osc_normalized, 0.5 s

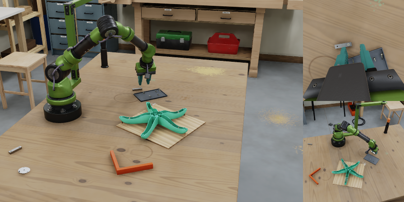R 292 342 54, -21 37 -91, 86 50 0, 32. Camera 789 -1380 809, -23 87 -44, 97 25 -1

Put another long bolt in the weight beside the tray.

[0.144, 0.026, -0.006, -0.473, -0.267, 0.014, 0.32]
